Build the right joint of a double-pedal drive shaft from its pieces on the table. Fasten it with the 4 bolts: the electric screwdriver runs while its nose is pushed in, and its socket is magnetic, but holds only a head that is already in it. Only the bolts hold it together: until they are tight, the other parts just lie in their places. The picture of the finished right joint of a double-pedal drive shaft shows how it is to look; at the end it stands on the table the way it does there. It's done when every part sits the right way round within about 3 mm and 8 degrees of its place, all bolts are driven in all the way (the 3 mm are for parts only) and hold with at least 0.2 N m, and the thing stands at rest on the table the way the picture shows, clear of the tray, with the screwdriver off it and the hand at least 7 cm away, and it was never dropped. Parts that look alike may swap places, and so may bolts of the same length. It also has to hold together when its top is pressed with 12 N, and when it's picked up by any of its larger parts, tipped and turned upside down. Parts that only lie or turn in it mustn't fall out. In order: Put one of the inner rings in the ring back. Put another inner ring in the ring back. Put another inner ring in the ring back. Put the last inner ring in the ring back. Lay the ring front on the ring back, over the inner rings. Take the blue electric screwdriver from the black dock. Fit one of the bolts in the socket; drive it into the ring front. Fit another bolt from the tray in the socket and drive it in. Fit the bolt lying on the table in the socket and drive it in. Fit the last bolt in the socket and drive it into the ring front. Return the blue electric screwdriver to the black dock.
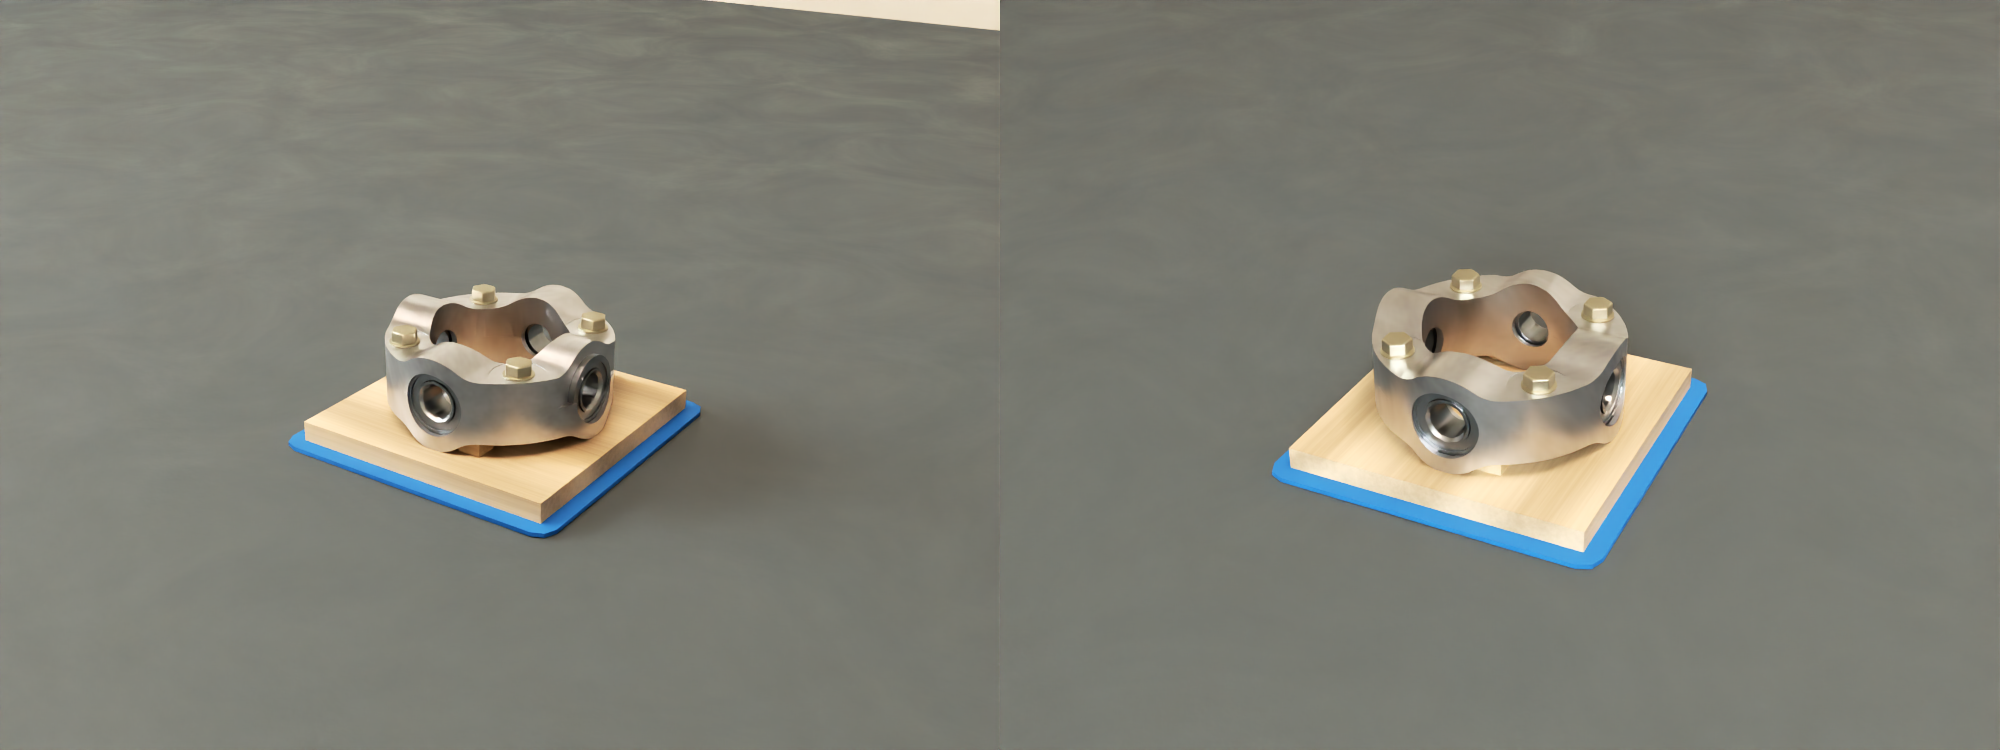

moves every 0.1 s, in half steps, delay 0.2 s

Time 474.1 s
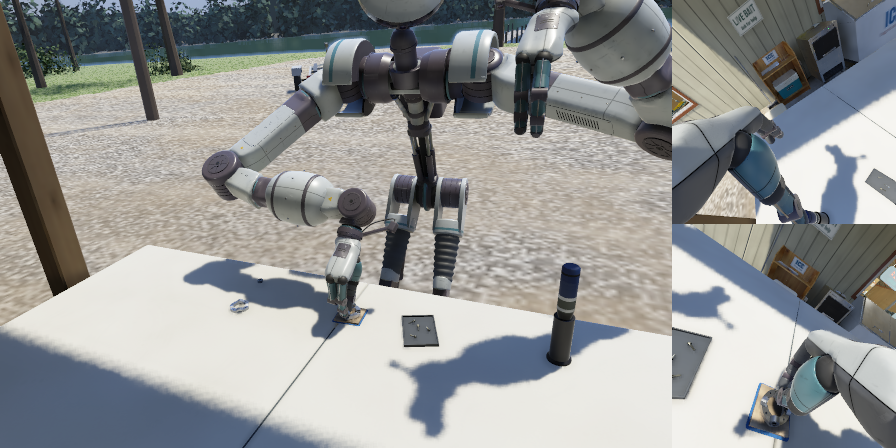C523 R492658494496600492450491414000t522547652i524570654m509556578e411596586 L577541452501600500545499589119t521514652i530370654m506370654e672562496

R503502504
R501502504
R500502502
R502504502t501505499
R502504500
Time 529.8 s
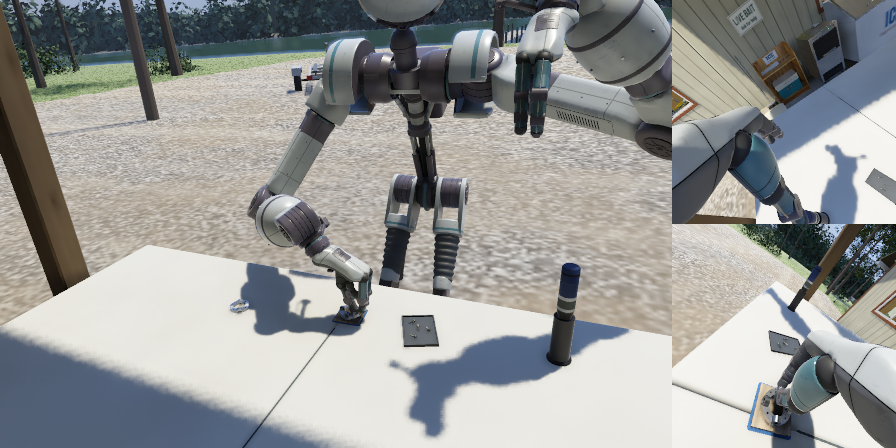C523 R499659497507600496584492446000t522545654i525568655m509556578e434634612 L577541452501600500545499589119t521514652i530370654m506370654e672562496

R498502502t502509497i501489496
R500504502
hold
R500502500
R500502500
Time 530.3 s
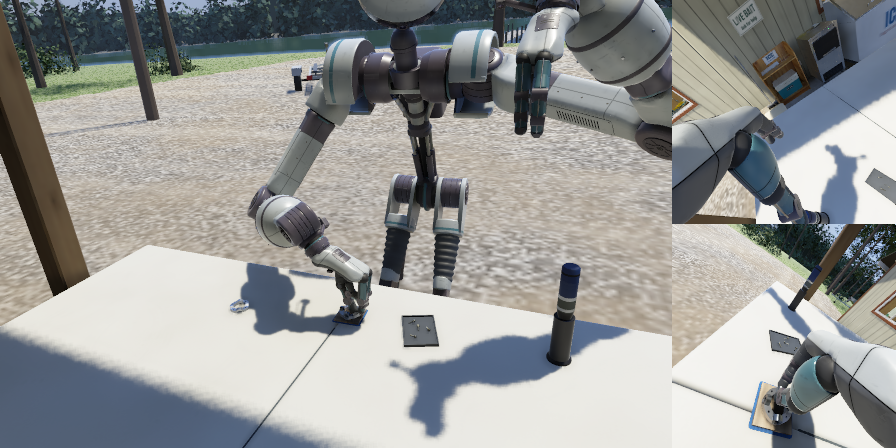C523 R499660497507600496584492446000t523545654i525567655m509556578e434634612 L577541452501600500545499589119t521514652i530370654m506370654e672562496

hold
hold
Rt501509498
hold
hold
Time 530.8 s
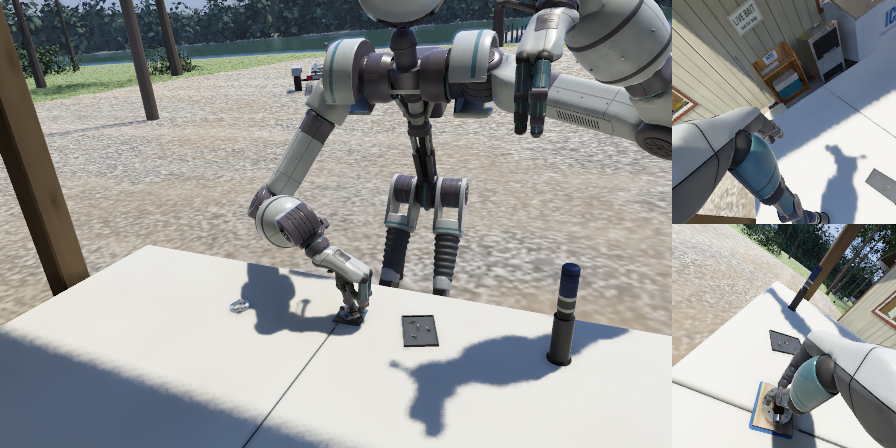C523 R499660497507600496584492446000t522545654i525567655m509556578e434634612 L577541452501600500545499589119t521514652i530370654m506370654e672562496

hold
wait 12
Rt501507498i501493498
Rt500502499i500498499
R500502502t500499500i500501500
hold
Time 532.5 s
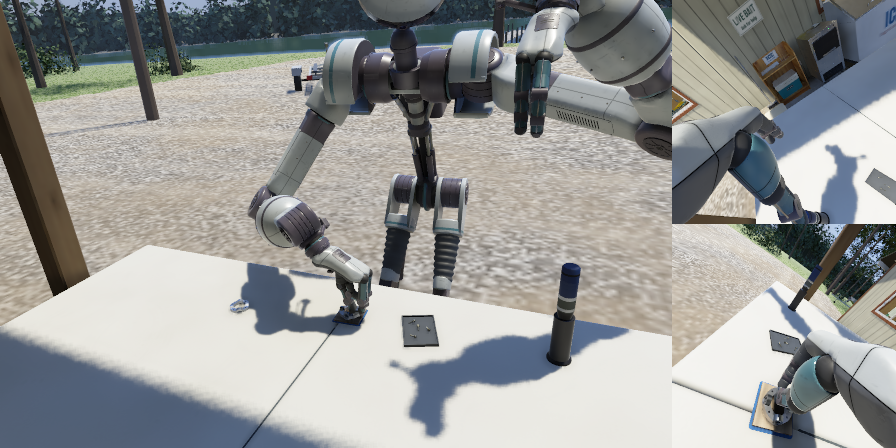C523 R499660497507600496584492446000t522545654i525568655m509556578e434634612 L577541452501600500545499589119t521514652i530370654m506370654e672562496

Rt500499500
Rt500498500i500501500
Rt501496500i500503500
Ri499504499
Rt500498500
